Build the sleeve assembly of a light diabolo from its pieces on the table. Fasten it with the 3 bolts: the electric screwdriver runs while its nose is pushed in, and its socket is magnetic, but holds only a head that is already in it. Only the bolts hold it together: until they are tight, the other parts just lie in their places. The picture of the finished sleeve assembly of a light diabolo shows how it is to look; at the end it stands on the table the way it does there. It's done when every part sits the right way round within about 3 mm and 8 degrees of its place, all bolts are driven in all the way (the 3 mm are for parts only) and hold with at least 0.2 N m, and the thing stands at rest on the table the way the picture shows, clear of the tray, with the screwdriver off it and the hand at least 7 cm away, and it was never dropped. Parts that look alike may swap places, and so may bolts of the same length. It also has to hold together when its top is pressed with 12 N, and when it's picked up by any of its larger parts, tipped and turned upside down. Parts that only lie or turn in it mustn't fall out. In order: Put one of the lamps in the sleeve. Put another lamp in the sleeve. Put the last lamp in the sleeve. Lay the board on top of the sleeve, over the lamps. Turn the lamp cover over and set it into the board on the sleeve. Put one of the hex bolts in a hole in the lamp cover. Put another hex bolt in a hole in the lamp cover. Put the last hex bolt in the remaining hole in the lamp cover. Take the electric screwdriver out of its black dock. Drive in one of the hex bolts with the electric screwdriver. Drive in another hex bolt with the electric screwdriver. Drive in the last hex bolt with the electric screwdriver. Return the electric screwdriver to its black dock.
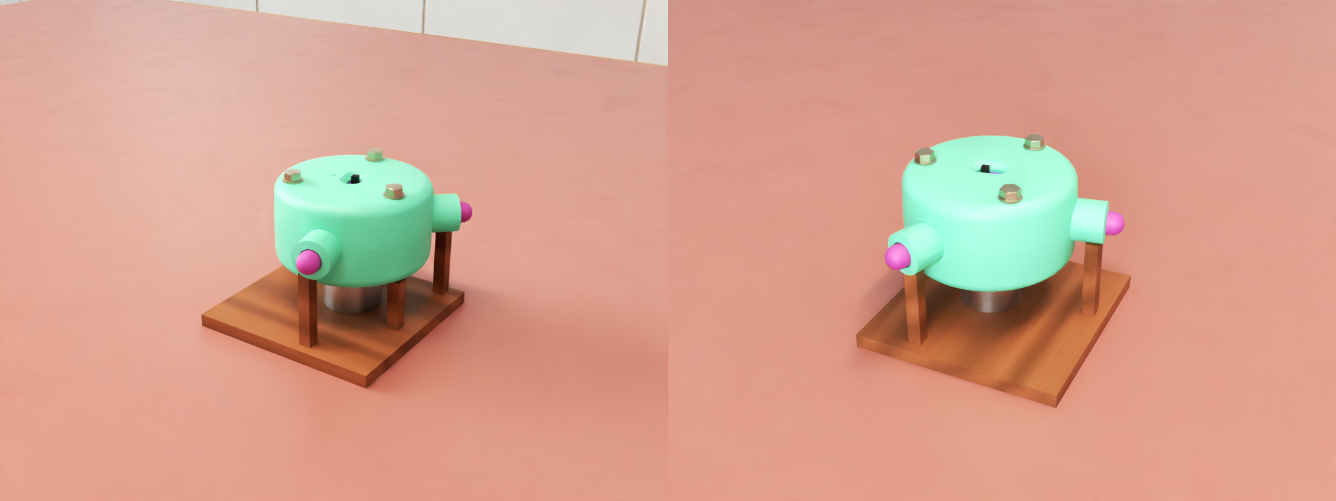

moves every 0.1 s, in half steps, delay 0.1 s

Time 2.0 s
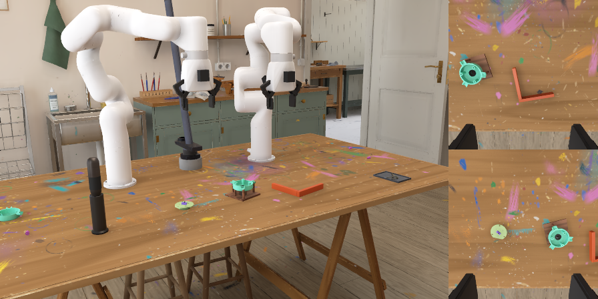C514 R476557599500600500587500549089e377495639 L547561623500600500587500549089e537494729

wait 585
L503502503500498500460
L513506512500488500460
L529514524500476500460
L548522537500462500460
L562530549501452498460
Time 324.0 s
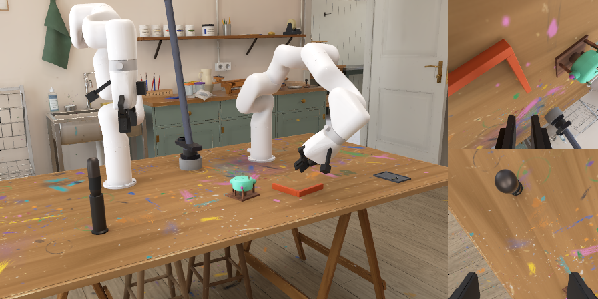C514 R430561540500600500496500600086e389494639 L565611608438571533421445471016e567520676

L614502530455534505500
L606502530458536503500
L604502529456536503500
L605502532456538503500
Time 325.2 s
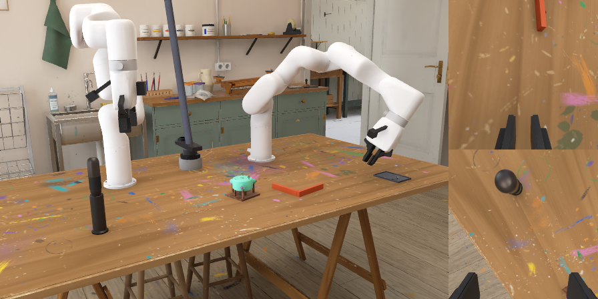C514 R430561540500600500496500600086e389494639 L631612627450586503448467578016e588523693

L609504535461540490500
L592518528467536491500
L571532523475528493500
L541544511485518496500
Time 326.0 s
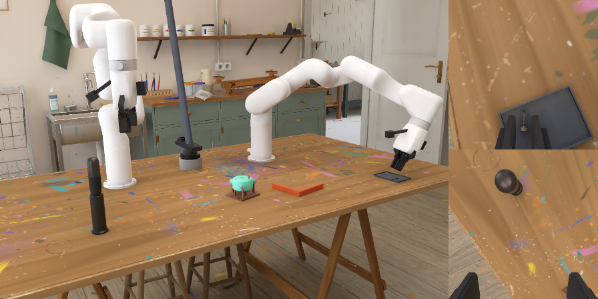C514 R430561540500600500496500600086e389494639 L658622635455589491479500598016e600539698

hold
hold
hold
L498502499
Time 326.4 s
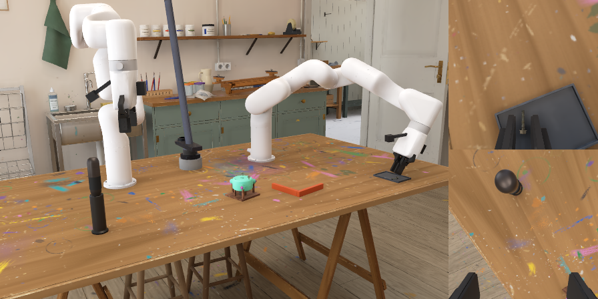C514 R430561540500600500496500600086e389494639 L658625635455589491479500598016e600539698

hold
hold
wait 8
L500504500
L498514499500498500500
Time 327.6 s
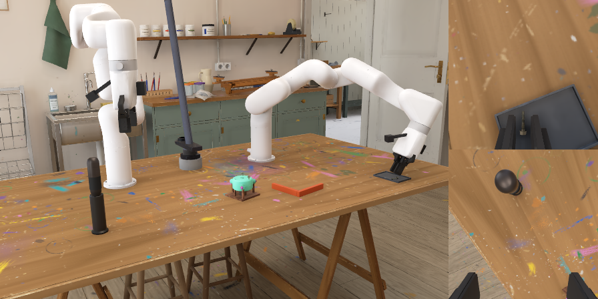C514 R430561540500600500496500600086e389494639 L658625635455589491479500598016e600539698

L496522499
L496522499
L500512500
L501506498
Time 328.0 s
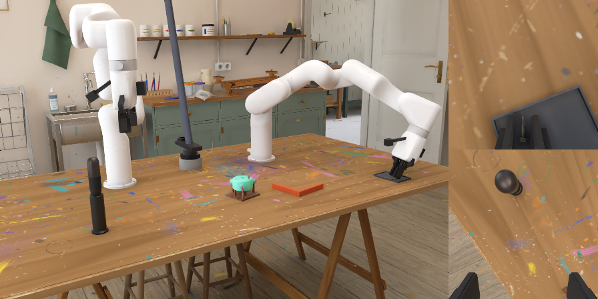C514 R430561540500600500496500600086e389494639 L657629635455589490478500598016e601540698

hold
hold
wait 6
L501500502
L501500502501500498491
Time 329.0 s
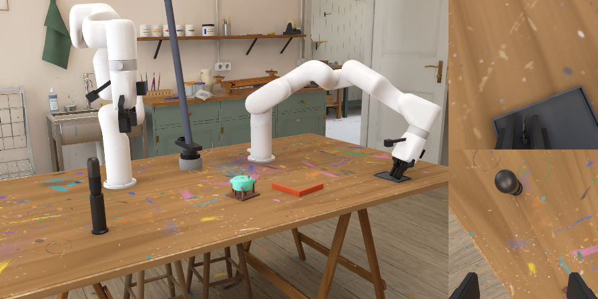C514 R430561540500600500496500600086e389494639 L657629635455589490478500598016e601540697

hold
L500498500
hold
hold
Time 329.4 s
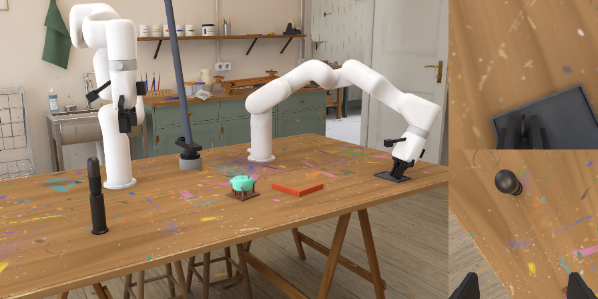C514 R430561540500600500496500600086e389494639 L658629635456589490478500598010e601540698

hold
L500500500500500500497
hold
hold
